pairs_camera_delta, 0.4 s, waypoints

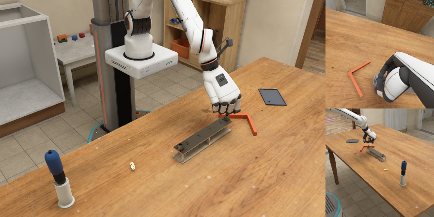R 247 0 1134, 12 59 80, 48 67 -57, 0, tips 25 55 154, 26 75 156, 10 62 97, -14 58 86, -30 57 78. Base. Camera 717, 1 -84 -55

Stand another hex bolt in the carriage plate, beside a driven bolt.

position x=-40 y=+29 z=-31 rotation rx=-8.6 ry=-6.1 rz=-6.1 thumb thumb_x=-1 thumb_y=+2 thumb_z=+0 index index_x=+0 index_y=-1 index_z=+0 middle middle_x=+0 middle_y=+0 middle_z=+0 ring ring_x=+0 ring_y=+0 ring_z=+0 little little_x=+0 little_y=+0 little_z=+0 | base forward=+0 left=+0 turn_left=+0.0
